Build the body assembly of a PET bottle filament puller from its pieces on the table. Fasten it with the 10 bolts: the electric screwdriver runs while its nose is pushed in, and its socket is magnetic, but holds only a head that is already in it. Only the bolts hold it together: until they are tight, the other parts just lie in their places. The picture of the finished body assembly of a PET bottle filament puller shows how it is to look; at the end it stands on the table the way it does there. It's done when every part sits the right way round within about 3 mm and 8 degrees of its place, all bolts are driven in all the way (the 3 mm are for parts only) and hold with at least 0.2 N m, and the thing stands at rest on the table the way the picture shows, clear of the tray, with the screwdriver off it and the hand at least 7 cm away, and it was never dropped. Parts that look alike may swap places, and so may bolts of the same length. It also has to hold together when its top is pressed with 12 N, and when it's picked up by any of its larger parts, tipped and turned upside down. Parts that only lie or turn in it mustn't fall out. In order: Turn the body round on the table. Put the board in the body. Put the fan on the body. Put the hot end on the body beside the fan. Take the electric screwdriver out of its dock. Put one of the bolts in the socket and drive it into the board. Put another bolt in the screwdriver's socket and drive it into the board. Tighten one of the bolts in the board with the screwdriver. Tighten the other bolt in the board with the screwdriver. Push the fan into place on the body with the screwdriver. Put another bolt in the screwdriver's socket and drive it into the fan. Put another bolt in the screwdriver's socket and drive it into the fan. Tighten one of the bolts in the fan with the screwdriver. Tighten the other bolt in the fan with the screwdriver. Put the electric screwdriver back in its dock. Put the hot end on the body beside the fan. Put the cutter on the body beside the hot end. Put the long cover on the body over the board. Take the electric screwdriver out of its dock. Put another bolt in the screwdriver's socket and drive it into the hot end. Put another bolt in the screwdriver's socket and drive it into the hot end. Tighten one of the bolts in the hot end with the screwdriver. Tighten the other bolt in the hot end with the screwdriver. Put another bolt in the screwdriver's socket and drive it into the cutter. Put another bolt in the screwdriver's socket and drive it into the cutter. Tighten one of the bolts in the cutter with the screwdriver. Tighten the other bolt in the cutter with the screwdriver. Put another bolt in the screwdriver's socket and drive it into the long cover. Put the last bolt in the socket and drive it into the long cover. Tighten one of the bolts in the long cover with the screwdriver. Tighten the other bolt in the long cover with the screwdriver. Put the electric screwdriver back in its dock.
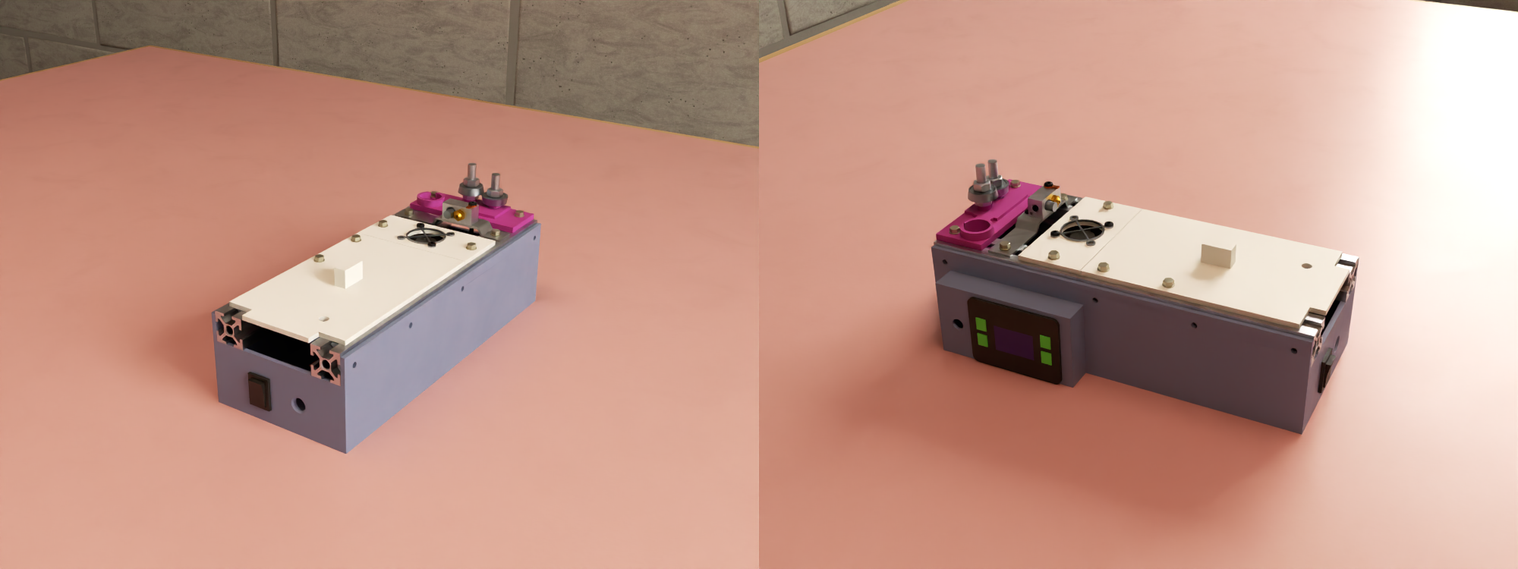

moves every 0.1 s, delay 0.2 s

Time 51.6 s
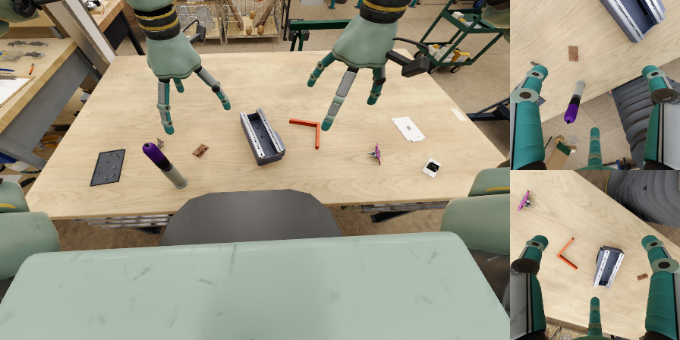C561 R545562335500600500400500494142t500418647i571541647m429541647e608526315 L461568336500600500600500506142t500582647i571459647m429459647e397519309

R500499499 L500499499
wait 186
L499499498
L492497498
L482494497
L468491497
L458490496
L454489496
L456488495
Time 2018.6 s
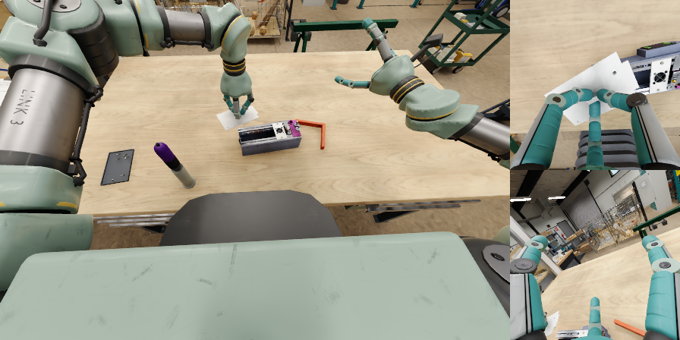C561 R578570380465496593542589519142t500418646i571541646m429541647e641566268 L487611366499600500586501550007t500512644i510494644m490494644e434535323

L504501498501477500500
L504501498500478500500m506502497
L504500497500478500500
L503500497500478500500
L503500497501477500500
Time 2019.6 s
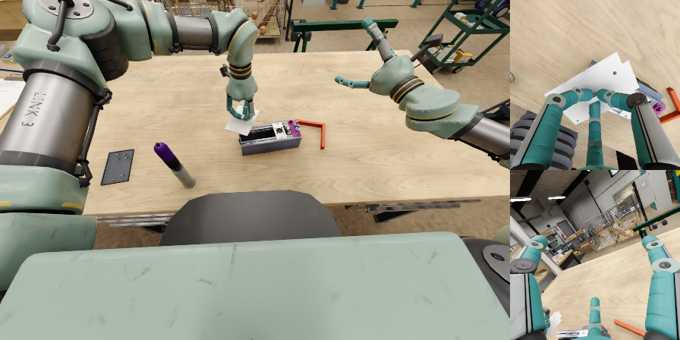C561 R578570380465496593542589519142t500418646i571541646m429541647e641566268 L491613365499600500532501595007t500512644i510494644m490494644e436537324

L503501497500477500500
L503501497500478500500
L503501497500478500500
L504501497500478500500
L504500497500477500500
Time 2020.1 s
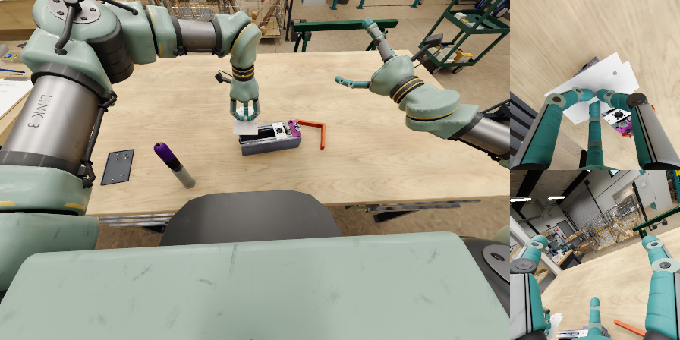C561 R578570380465496593542589519142t500418646i571541646m429541647e641566268 L493614364499600499497501600007t500512644i510494644m490494644e437539324

L504500497500478500500
L503500497501478500500
L503501497501478500500
L503501497500477500500
L503501497500477500500
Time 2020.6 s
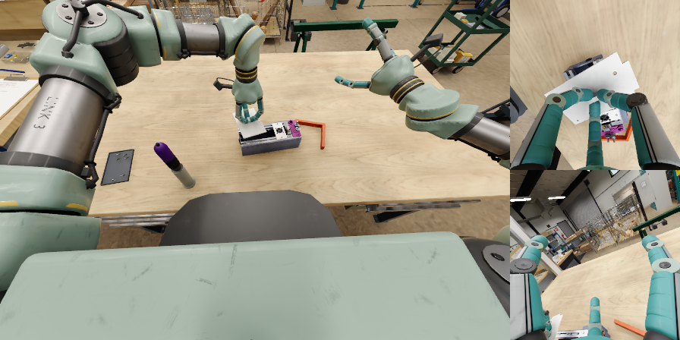C561 R578570380465496593542589519142t500418646i571541646m429541647e641566268 L495615363500600499462501593007t500512644i510494644m490494644e439540324

L503501497500477500500
L503502497500478500500
L503502497500478500500
L503501497500478500500
L504501497500477500500
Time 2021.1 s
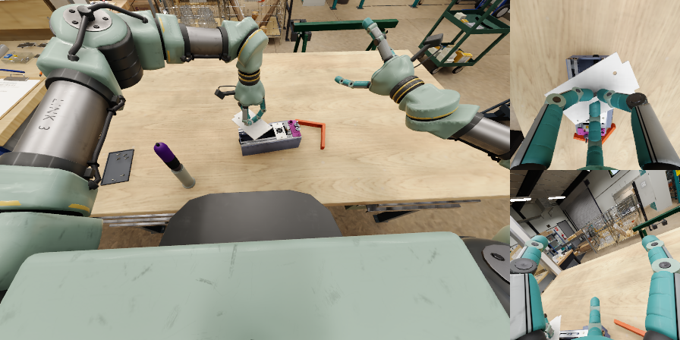C561 R578570380465496593542589519142t500418646i571541646m429541647e641566268 L497616362500600499432500573007t500512644i510494644m490494644e440542325

L504501497500478500500
L504501497500478500500
L504501497500478500500
L504502497500477500500
L503502497501477500500
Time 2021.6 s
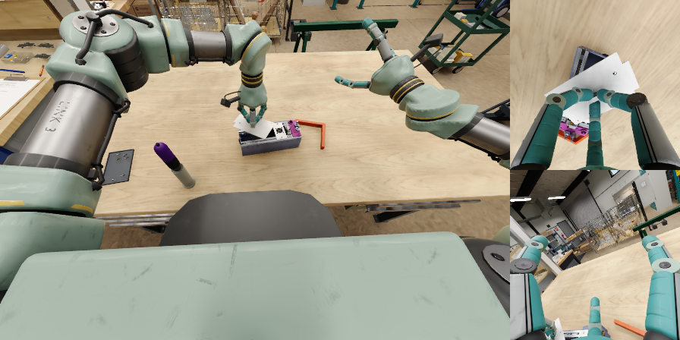C561 R578570380465496593542589519142t500418646i571541646m429541647e641566268 L499617362500600499411500545007t500512644i510494644m490494644e441544325

L503502497501477500500
L503502497500478500500
L503503497500478500500
L503503498500479500500
L502502498500481500500
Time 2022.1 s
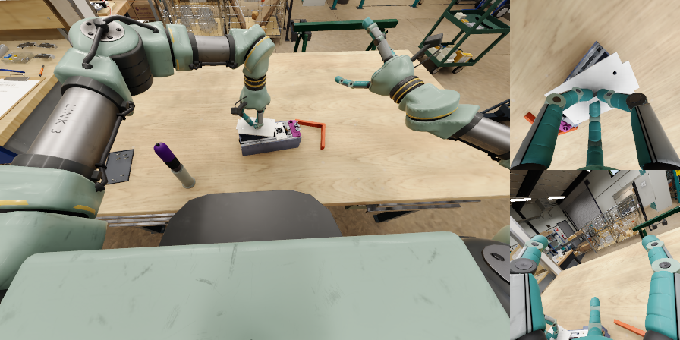C561 R577570380465496593542589519142t500418646i571541646m429541647e641566268 L501619361500600499401500510007t500512644i510494644m490494644e442546325

L502504498500485499500
L501509498501491499500
L500511498501496500500
L499508498
hold
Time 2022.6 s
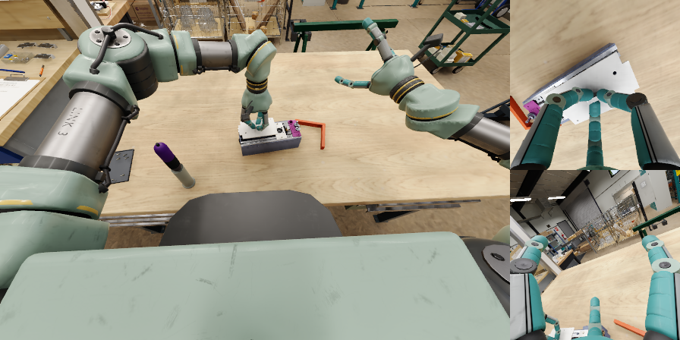C561 R577570380465496593542589519142t500418646i571541646m429541647e641566268 L503621361500600499401500483007t500512644i510494644m490494644e443549325

Lt499498499
Lt499498499
L499498499t499498499
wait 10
Lm507501496
hold
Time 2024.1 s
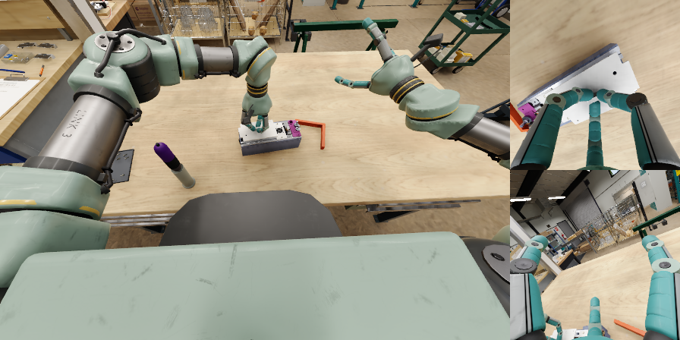C561 R577570380465496593542589519142t500418646i571541646m429541647e641566268 L503624361500600500402500482007t500512644i510494644m490494644e443550325

Lm507501497
hold
hold
hold
hold
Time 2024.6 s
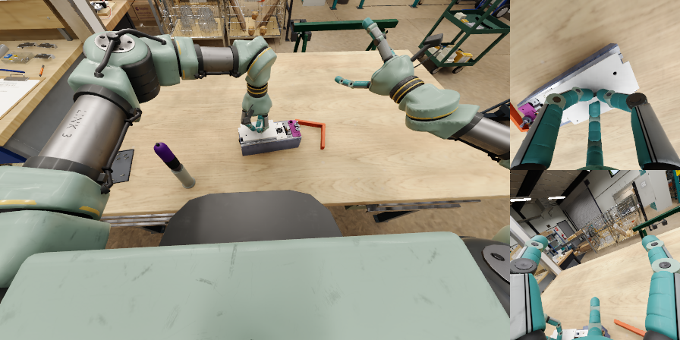C561 R577570380465496593542589519142t500418646i571541646m429541647e641566268 L503624360500600500402500482007t500512644i510494645m490494644e443550325

Lm506502497
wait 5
Lt499499500
hold
hold
hold
L498502499500500499500
L497507500
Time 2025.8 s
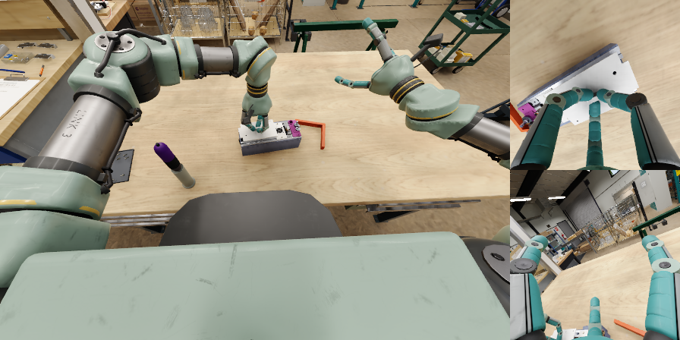C561 R577570380465496593542589519142t500418646i571541646m429541647e641566268 L503624361500600500402500482007t500512645i510494644m490494644e443550325

L496512500499501499500t499498499
L497512500t499498499
L498510499t499498499
L499507499
L499504499t499499499
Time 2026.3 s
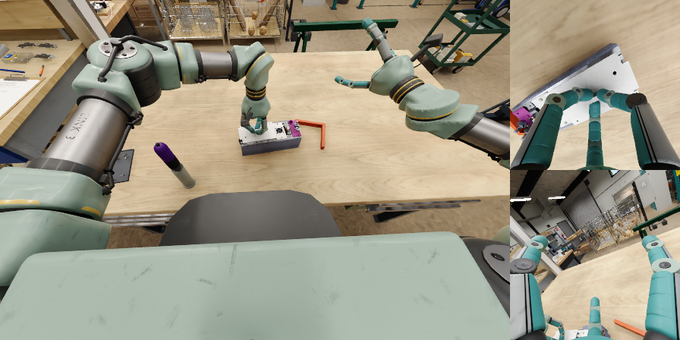C561 R574566380465496594542589519142t500418646i571541646m429541647e637562268 L499623361501600499401501483007t500512645i510494644m490494644e439549326

L500501498t499499499
hold
L501500498
hold
hold
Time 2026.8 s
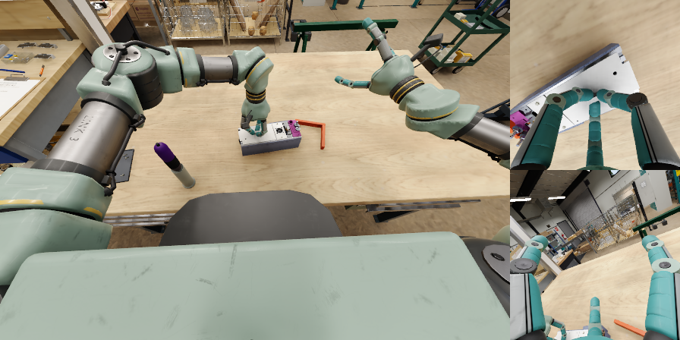C561 R574566380465496593542589519142t500418646i571541646m429541647e637562268 L499625361501600499401501483007t500512644i510494644m490494644e440550326

hold
hold
hold
hold
hold
hold
Lm507501497
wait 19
Li495501498m505501498
L499498499t500499500i498500499m502500499
L499497499t500501500i501500500m499500500
L499496499t500502500i502499500m498499500
L499495499t500501500i500500499m500499500
Lt500503500i503498500m498498500
L499495498t500508501i507496501m493496501
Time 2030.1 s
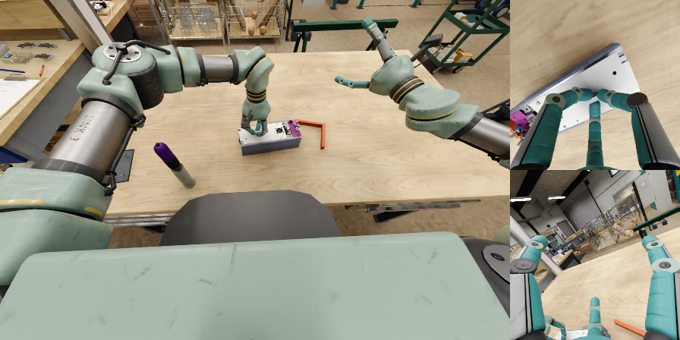C561 R578570380465496593542589519142t500418646i571541646m429541647e641566268 L503629361501600499401501483009t500513644i511494644m490494644e443554326

L499492498t500509502i508495502m491496502
L499486498t500507502i507496502m492496502
L499480499t500504501
L498476499t500502501
L499478499
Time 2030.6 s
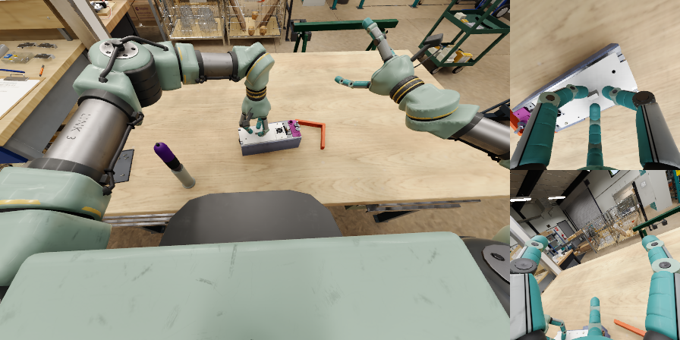C561 R577570380465496593542589519142t500418646i571541646m429541647e641566268 L502625361501600499401501483028t500522646i519489646m481489646e442551325

L499483499
L499490498
hold
L499498499
hold
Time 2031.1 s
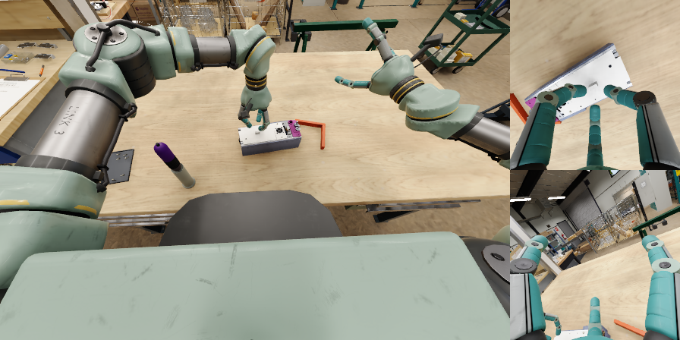C561 R574566380465496594542589519142t500418646i571541646m429541647e637562268 L499614361501600499401501483031t500524647i520488646m480488646e439543326

hold
hold
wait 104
L499497498
L499490499
L499481499
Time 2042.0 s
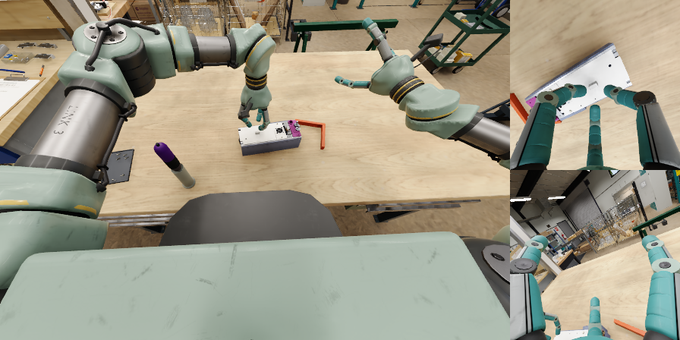C561 R577570380465496593542589519142t500418646i571541646m429541647e641566268 L502618361501600499401501483031t500524647i520488646m480488646e442547325

L499471499
L499466498
L499468498
L499475498
L499485499
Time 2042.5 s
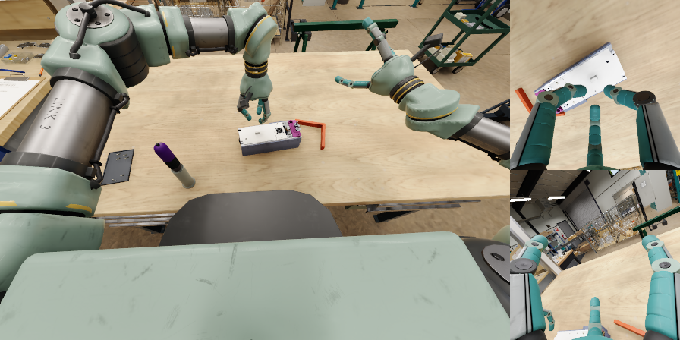C561 R577570380465496593542589519142t500418646i571541646m429541647e641566268 L502608361501600499401501483031t500524647i520488646m480488646e442541325

hold
hold
hold
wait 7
B497507500
B493518500
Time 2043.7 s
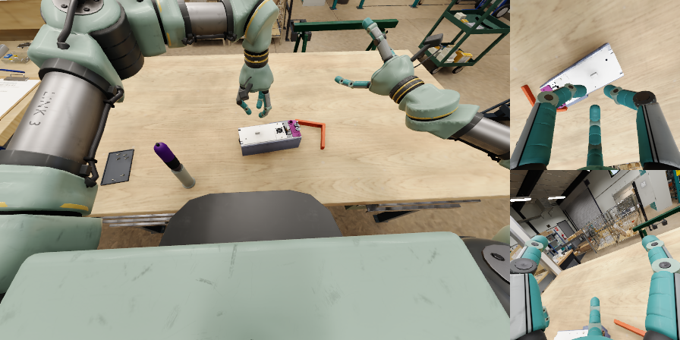C561 R577570380465496593542589519142t500418646i571541646m429541647e641566268 L502603361501600499401501483031t500524647i520488646m480488646e442537324

B488531500
B484541500
B480550499
B478556499
B477559499
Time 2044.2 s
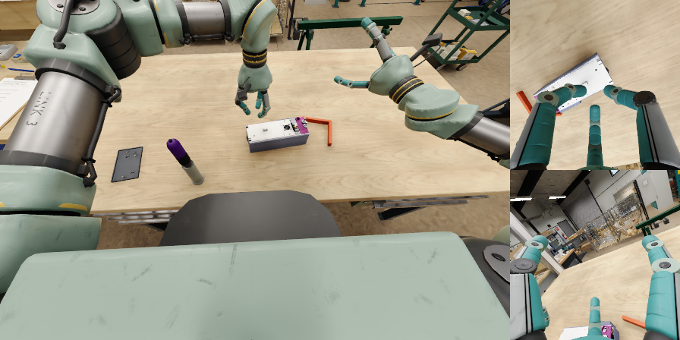C561 R568566375464496593542589520142t500418646i571541646m429541647e631562264 L493599356501600499401500483031t500524647i520488646m480488646e431533319

B477557500
B479553500
B482546500
B485537499
B490526500
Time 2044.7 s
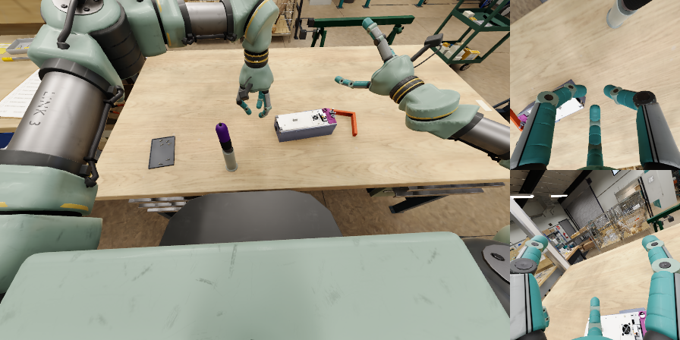C561 R573566375465496594542589519142t500418646i571541646m429541647e636563263 L498600356501600499401501484031t500524647i520488646m480488646e438533320

B495513500
hold
hold
hold
hold
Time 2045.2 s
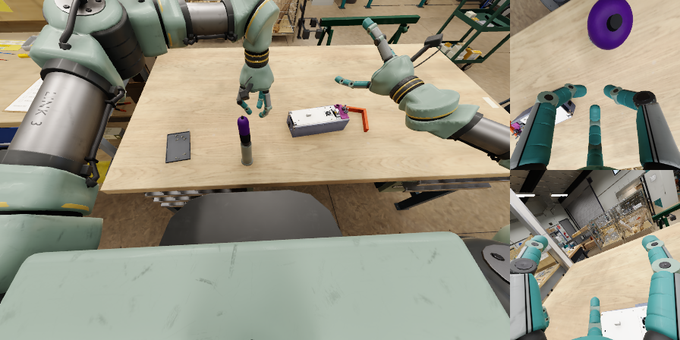C561 R577565381464496593542589519142t500418646i571541646m429541647e641561270 L502598362501600499402501483031t500524647i520488646m480488646e442532324

hold
hold
hold
hold
hold
